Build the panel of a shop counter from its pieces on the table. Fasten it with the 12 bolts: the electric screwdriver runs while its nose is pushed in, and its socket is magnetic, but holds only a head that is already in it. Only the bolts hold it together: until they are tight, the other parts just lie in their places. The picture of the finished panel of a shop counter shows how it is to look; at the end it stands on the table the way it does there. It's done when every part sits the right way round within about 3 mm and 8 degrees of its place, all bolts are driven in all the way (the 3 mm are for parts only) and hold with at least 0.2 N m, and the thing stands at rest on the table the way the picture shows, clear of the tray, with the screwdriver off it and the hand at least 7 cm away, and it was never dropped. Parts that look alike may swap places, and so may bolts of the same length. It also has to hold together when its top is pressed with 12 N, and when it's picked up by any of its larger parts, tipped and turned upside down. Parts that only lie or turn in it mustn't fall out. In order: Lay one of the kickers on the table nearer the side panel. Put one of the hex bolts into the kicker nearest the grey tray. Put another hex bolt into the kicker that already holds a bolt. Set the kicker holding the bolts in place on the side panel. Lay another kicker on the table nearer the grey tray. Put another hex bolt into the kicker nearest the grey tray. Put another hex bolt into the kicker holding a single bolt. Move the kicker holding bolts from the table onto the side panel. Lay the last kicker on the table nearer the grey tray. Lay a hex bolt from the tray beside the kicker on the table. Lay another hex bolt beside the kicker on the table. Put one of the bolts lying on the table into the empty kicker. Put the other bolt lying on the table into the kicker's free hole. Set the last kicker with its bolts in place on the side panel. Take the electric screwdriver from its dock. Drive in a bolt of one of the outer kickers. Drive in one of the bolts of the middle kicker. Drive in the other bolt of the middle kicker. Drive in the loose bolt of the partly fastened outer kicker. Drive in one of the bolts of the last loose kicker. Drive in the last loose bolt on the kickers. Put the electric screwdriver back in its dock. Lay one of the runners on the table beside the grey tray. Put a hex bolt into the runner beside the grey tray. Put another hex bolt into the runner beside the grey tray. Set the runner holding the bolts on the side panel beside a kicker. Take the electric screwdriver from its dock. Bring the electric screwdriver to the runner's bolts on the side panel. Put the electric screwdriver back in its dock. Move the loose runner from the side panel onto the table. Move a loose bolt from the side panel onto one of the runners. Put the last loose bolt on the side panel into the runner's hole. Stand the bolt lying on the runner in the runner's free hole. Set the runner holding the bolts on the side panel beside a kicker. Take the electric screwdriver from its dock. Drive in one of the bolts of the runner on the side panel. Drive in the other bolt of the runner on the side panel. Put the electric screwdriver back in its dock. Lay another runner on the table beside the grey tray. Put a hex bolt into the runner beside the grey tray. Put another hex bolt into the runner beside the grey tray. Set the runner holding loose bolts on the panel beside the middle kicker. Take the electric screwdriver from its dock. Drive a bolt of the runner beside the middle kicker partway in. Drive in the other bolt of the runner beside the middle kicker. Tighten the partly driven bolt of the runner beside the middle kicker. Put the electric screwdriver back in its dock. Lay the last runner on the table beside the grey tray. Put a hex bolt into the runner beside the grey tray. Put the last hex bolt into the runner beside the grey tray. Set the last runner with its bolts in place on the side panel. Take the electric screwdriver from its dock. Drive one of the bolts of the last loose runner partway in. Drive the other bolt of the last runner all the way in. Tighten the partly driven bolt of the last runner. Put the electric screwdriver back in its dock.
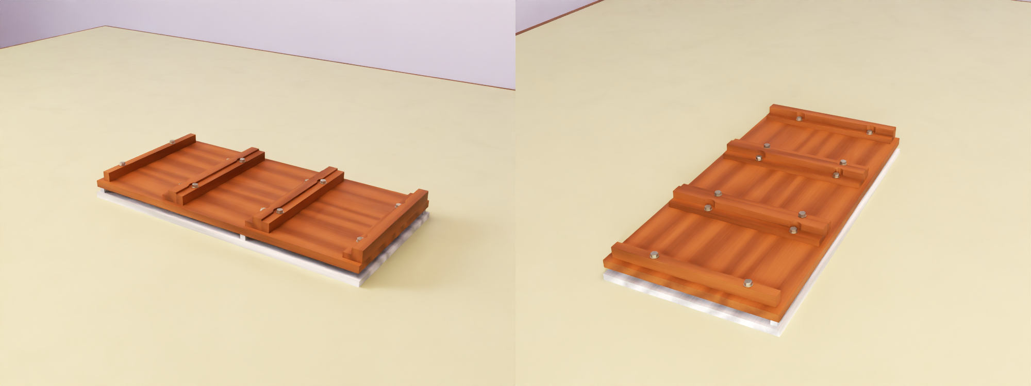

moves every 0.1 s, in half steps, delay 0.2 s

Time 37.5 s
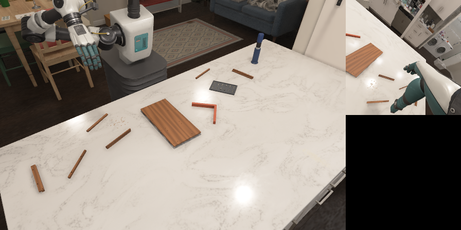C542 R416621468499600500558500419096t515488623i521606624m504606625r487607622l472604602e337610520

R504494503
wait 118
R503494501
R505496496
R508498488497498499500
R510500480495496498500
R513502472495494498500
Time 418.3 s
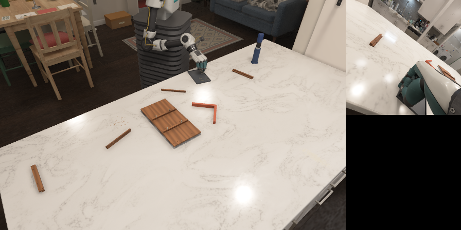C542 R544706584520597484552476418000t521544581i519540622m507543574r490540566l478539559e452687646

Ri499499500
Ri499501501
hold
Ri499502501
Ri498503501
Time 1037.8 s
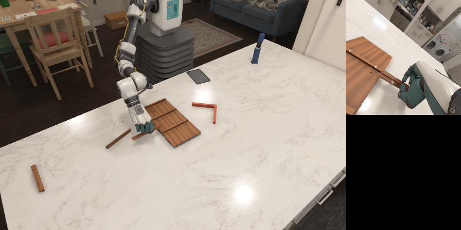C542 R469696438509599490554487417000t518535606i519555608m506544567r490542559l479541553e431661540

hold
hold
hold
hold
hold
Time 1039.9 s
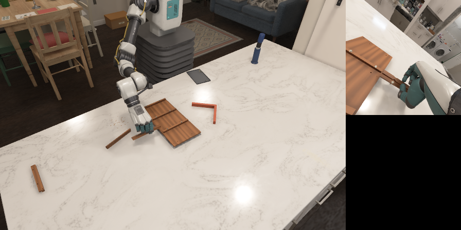C542 R469696438509599490554487417000t518535606i519555608m506544567r490542559l479541553e431661540

hold
hold
hold
hold
hold
hold
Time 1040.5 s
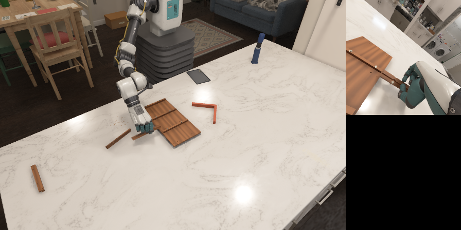C542 R469696438509599490554487417000t518535606i519555608m506544567r490542559l479541553e431661540

hold
hold
hold
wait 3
Rt500504498
hold
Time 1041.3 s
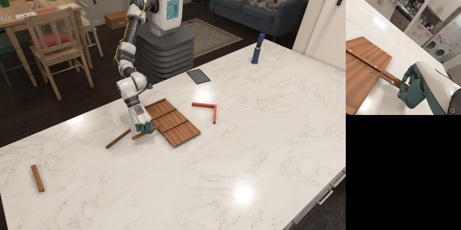C542 R469696438509599490554487417000t518535606i519555608m506544567r490542559l479541553e431661540

hold
hold
hold
hold
hold
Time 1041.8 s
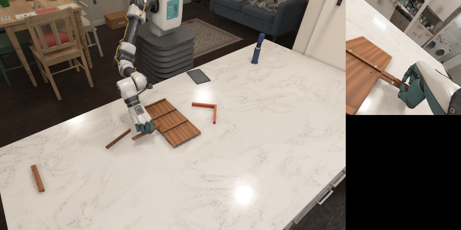C542 R469696438509599490554487417000t517535606i519555608m506544567r490542559l479541553e431661540

hold
hold
hold
hold
hold
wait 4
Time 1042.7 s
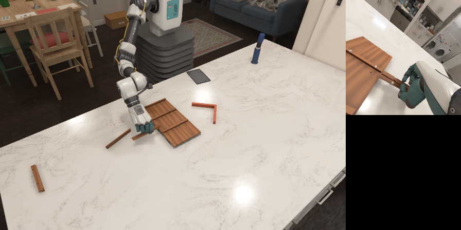C542 R469696438509599490554487417000t517535606i519555608m506544567r490542559l479541553e431661540

hold
hold
hold
hold
hold
hold
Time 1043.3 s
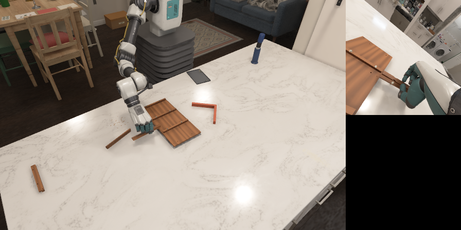C542 R469696438509599490554487417000t517535606i519555608m506544567r490542559l479541553e431661540

hold
hold
hold
hold
hold
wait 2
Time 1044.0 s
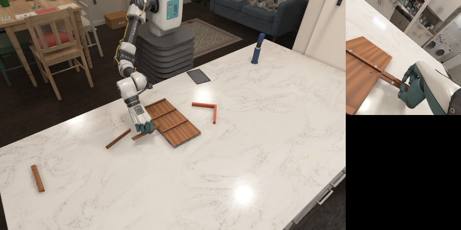C542 R469696438509599490554487417000t517535606i519555608m506544567r490542559l479541553e431661540

hold
hold
hold
hold
hold
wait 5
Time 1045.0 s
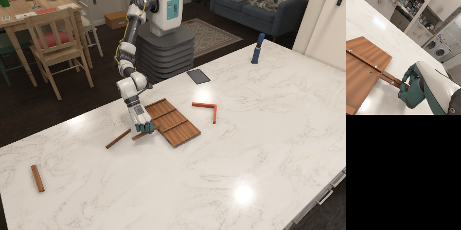C542 R469696438509599490554487417000t517535606i519555608m506544567r490542559l479541553e431661540

hold
hold
hold
hold
hold
hold
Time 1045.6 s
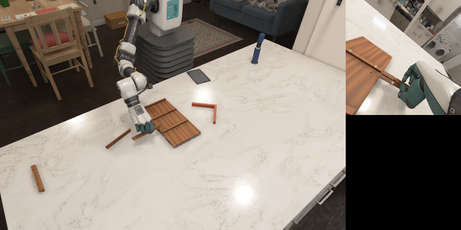C542 R469696438509599490554487417000t517535606i519555608m506544567r490542559l479541553e431661540

hold
hold
hold
hold
hold
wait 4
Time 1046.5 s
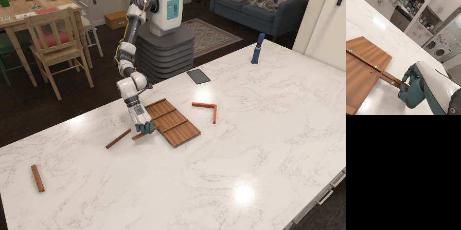C542 R469696438509599490554487417000t517535606i519555608m506544567r490542559l479541553e431661540

hold
hold
Rt501503499
hold
hold
Rt501504498
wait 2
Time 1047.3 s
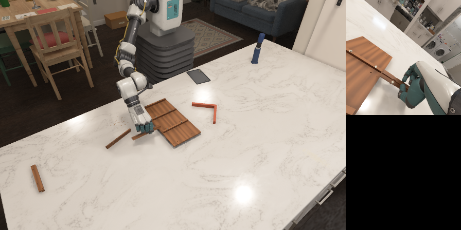C542 R469696438509599490554487417000t518535607i519555608m506544567r490542559l479541553e431661540

hold
hold
hold
hold
hold
Rt500504498
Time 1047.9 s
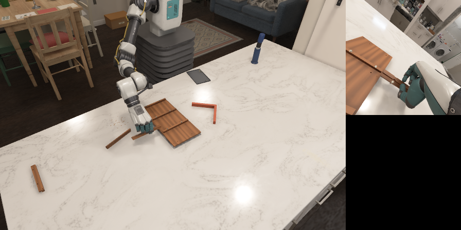C542 R469696438509599490554487417000t518535607i519555608m506544567r490542559l479541553e431661540

hold
hold
hold
hold
hold
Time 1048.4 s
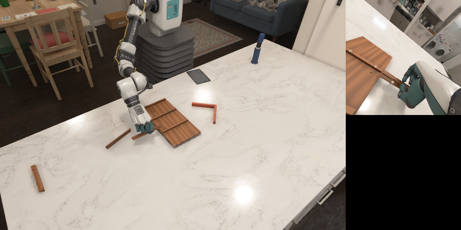C542 R469696438509599490554487417000t518535607i519555608m506544567r490542559l479541553e431661540

hold
hold
hold
hold
hold
hold
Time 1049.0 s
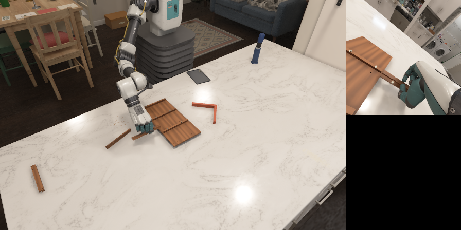C542 R469696438509599490554487417000t518535607i519555608m506544567r490542559l479541553e431661540

hold
hold
hold
hold
hold
hold
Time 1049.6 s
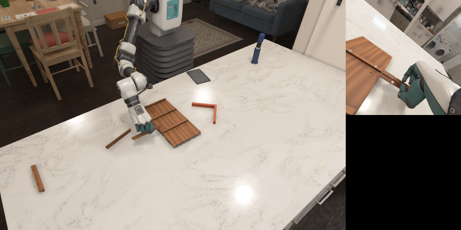C542 R469696438509599490554487417000t518535607i519555608m506544567r490542559l479541553e431661540

hold
hold
hold
hold
hold
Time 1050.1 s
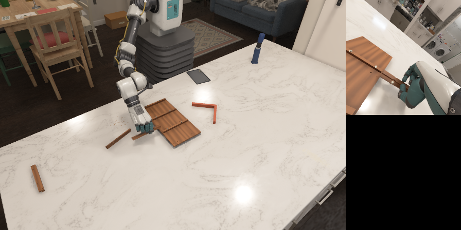C542 R469696438509599490554487417000t518535607i519555608m506544567r490542559l479541553e431661540

hold
hold
hold
hold
hold
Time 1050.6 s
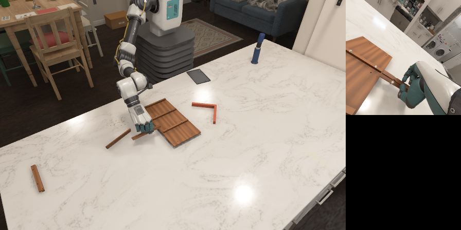C542 R469696438509599490554487417000t518535607i519555608m506544567r490542559l479541553e431661540

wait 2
R504496505
R511494510
R525494519499500498500
R540496530
R554500536497500499500
R561498542496500500500
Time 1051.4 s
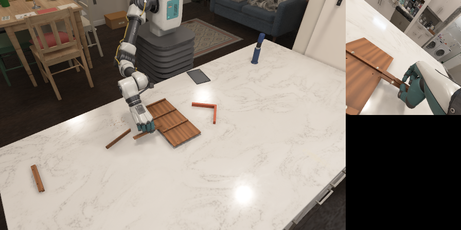C542 R473696441510599489554486417000t518535607i519555608m506544567r490542559l479541553e432663541

R564496543
R567496544497502499500
R569496543496502497500
R567498544
R558500539497500499500
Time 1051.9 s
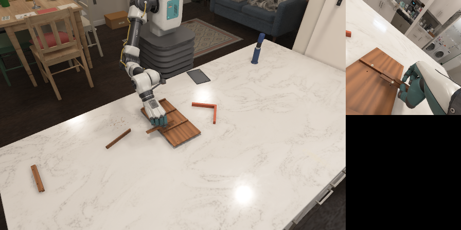C542 R487696450510599487553483417000t518535607i519555608m506544567r490542559l479541553e439671548

R546502534497500499500
R532506527
R517510517
R506512508
R502510504
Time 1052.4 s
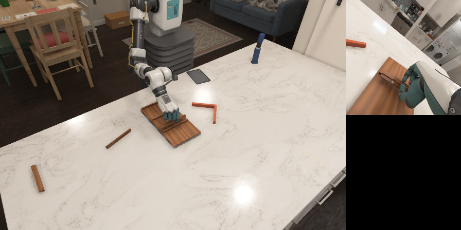C542 R499697458511598485553481417000t518535607i519555608m506544567r490542559l479541553e447677554

R501506502
R501502502501500502500
R502502499506500504500
R503500496511500508500
R505500496514500511500
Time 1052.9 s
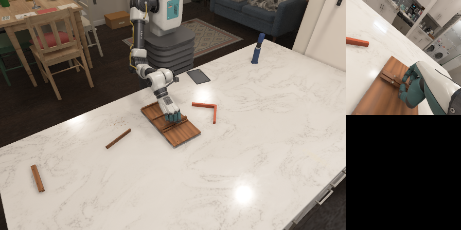C542 R499700458510599486553483417000t518535607i519555608m506544567r490542559l479541553e448677554

R505500497516500510500
R505500497513500509500
R504498498511500508500
R503498501507500506500
R503500501504500503500
